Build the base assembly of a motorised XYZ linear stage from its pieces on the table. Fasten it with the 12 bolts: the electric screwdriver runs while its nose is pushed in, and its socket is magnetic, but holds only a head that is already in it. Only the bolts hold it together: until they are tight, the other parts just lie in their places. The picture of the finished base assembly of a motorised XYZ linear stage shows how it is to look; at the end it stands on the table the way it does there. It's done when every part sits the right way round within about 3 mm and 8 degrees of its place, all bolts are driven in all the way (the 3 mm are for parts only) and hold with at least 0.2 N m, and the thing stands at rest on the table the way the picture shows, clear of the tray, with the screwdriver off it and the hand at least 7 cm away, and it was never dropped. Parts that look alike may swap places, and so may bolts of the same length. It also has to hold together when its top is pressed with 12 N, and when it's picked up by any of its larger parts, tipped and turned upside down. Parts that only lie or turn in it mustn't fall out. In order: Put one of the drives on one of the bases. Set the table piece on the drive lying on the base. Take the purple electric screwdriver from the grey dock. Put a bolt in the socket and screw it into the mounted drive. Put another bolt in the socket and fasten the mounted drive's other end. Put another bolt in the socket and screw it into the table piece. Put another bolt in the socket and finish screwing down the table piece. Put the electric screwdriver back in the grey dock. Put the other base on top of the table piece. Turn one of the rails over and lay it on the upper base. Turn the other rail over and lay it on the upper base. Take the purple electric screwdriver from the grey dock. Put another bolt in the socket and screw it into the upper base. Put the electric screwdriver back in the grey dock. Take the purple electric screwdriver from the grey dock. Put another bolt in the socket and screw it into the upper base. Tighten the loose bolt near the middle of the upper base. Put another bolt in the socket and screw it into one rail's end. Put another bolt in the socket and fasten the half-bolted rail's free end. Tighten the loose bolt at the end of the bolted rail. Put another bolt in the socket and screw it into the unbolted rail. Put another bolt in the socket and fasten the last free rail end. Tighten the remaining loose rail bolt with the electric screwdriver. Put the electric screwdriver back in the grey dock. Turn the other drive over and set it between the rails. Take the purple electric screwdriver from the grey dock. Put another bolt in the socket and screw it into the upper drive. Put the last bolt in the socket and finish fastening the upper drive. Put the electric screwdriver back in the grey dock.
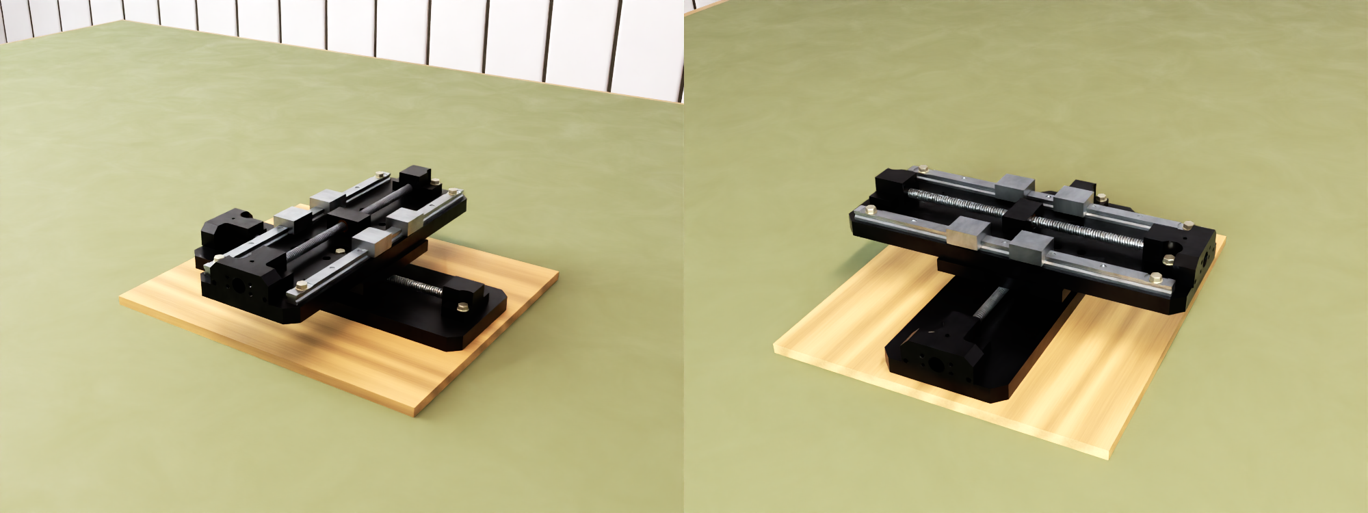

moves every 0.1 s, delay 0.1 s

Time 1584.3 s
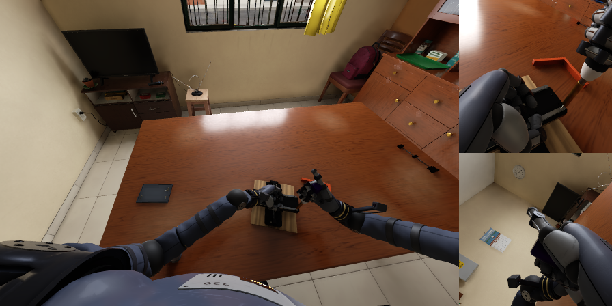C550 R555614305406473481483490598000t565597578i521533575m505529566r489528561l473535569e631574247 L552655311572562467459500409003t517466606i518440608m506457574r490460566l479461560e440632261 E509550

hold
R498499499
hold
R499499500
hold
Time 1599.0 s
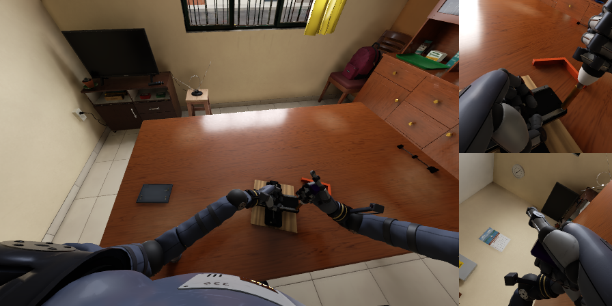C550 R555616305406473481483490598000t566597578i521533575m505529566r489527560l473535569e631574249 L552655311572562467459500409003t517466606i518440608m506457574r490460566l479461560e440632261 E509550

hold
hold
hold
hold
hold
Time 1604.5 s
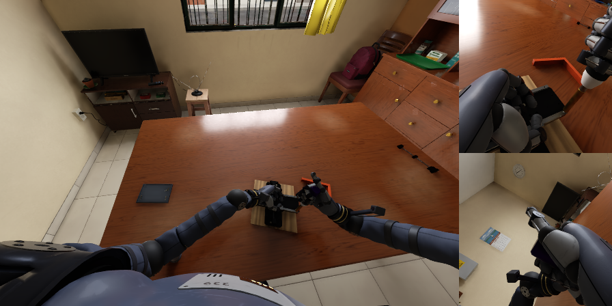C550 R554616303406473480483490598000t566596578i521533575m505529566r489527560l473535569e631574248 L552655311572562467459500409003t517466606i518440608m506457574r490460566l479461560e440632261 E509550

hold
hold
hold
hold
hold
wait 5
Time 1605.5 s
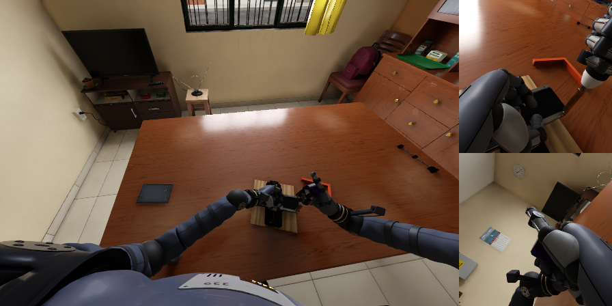C550 R554616303406473480483490598000t566596578i521533575m505529566r489527560l473535569e631574248 L552655311572562467459500409003t517466606i518440608m506457574r490460566l479461560e440632261 E509550

hold
hold
hold
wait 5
Rm500502494
hold
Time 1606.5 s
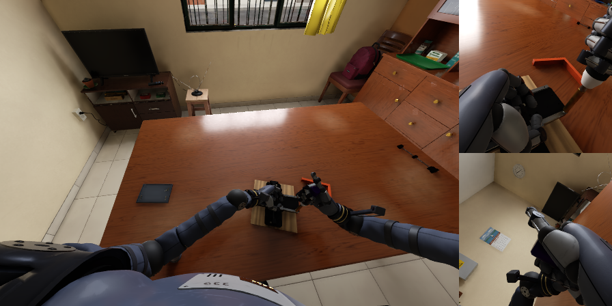C550 R554616303406473480483490598000t567596578i521533575m505529566r489527560l473535569e631574248 L552655311572562467459500409003t517466606i518440608m506457574r490460566l479461560e440632261 E509550

hold
hold
hold
hold
hold
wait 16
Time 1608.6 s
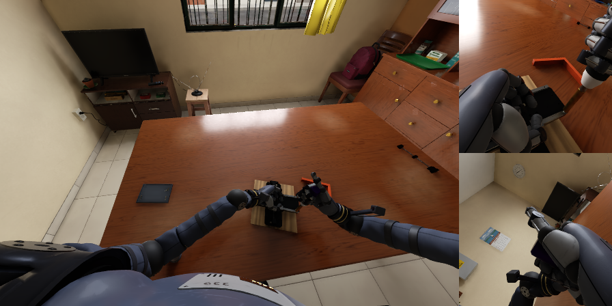C550 R554616303406473480483490598000t567596578i521533576m505529566r489527560l473535569e631574248 L552655311572562467459500409003t517466606i518440608m506457574r490460566l479461560e440632261 E509550

hold
R501500501
R502500502
R503500502
R503500502m500502494
hold
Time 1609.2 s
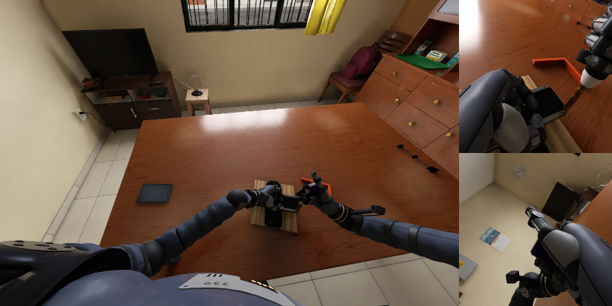C550 R555616304406473480483490598000t567596578i521533576m505529566r489527560l473535569e631574248 L552655311572562467459500409003t517466606i518440608m506457574r490460566l479461560e440632261 E509550

R500500501
R499500501
R498500501
R497500501
hold
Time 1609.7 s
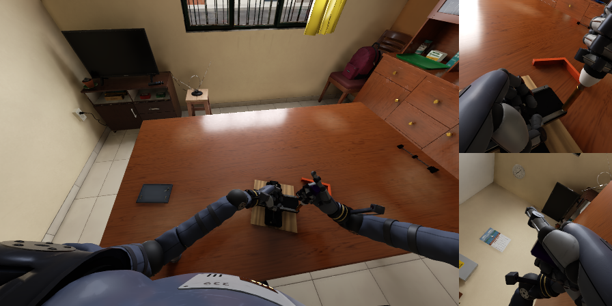C550 R555616304406473481483490598000t567596578i521533576m505529566r489527560l473535569e631575248 L552655311572562467459500409003t517466606i518440608m506457574r490460566l479461560e440632261 E509550

R498499501
R500499501
R501499501500500500500
R502500500
R503500500
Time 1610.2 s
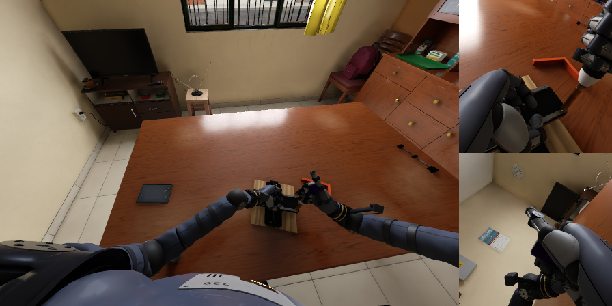C550 R554616305406473481483491598000t567596578i521533576m505529566r489527560l473535569e631575248 L552655311572562467459500409003t517466606i518440608m506457574r490460566l479461560e440632261 E509550

hold
hold
R500500500
R499500500
hold
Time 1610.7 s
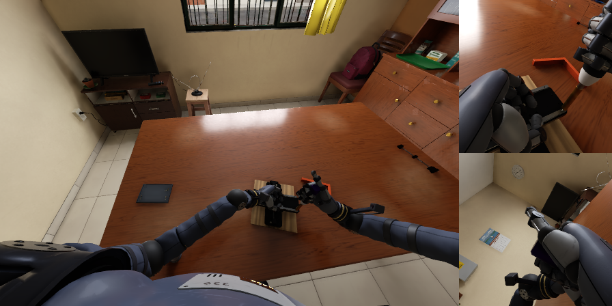C550 R555616305406473481483491598000t567596578i521533576m505529566r489527560l473535569e631575248 L552655311572562467459500409003t517466606i518440608m506457574r490460566l479461560e440632261 E509550

hold
hold
hold
hold
hold
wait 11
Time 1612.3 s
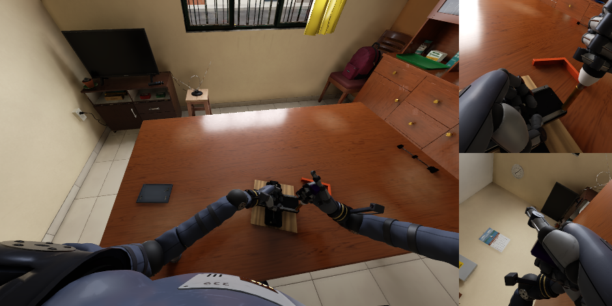C550 R555616305406473481483491598000t567596578i521533576m505529566r489527560l473535569e631575248 L552655311572562467459500409003t517466606i518440608m506457574r490460566l479461560e440632261 E509550

hold
hold
hold
hold
hold
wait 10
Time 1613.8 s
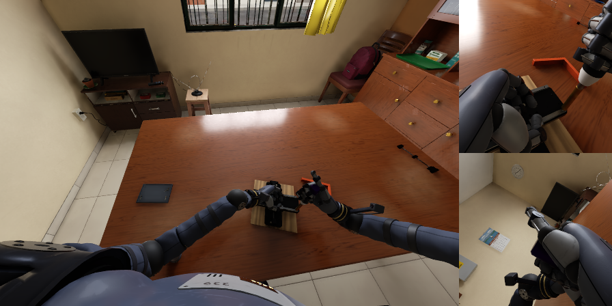C550 R555616305406473481483491598000t567596578i521533576m505529566r489527560l473535569e631575248 L552655311572562467459500409003t517466606i518440608m506457574r490460566l479461560e440632261 E509550

hold
hold
hold
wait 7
R499500500
R499501498
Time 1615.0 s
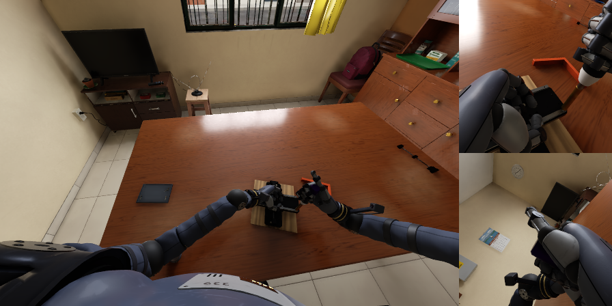C550 R555616305406473481483491598000t567596578i521533576m505529566r489527560l473535569e631575248 L552655311572562467459500409003t517466606i518440608m506457574r490460566l479461560e440632261 E509550

R499502497
R499504498
R499505499
R500505500r499502495
R500505500
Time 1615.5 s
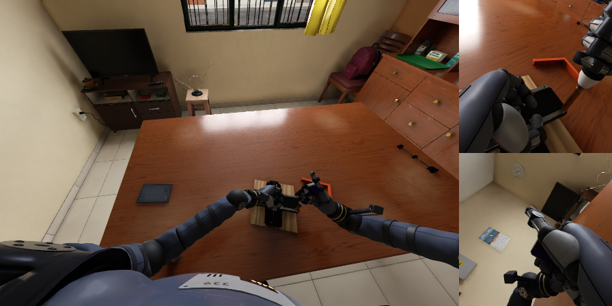C550 R554617304405474481483490598000t567596578i521533576m505529566r489527560l473535569e631575249 L552655312572561467459500409003t517466606i518440608m506457574r490460566l479461560e440632261 E509550

hold
hold
hold
hold
hold
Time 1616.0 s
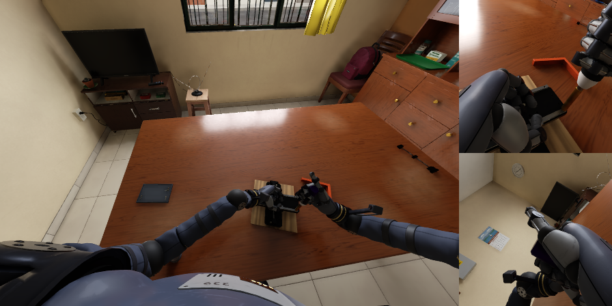C550 R554618304405474481483490598000t567596578i521533576m505529566r489527560l473535569e631575249 L552655312572561467459500409003t517466606i518440608m506457574r490460566l479461560e440632261 E509550

hold
hold
hold
hold
hold
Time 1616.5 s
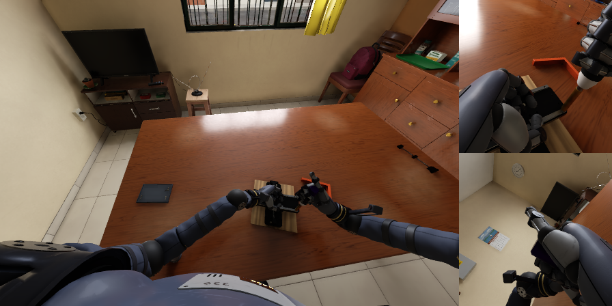C550 R554618304405474481483490598000t567596578i521533576m505529566r489527560l473535569e631575249 L552655312572561467459500409003t517466606i518440608m506457574r490460566l479461560e440632261 E509550

hold
hold
hold
hold
hold
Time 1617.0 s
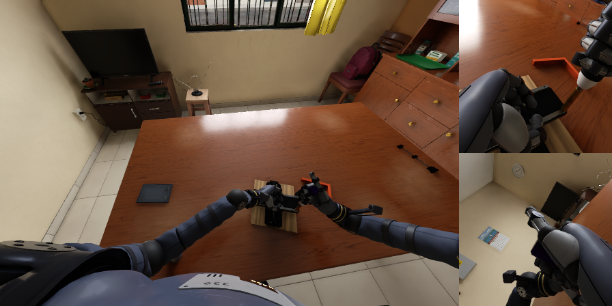C550 R554618304405474481483490598000t567596578i521533576m505529566r489527560l473535569e631575249 L552655312572562467459500409003t517466606i518440608m506457574r490460566l479461560e440632261 E509550

R501504500
hold
hold
hold
hold
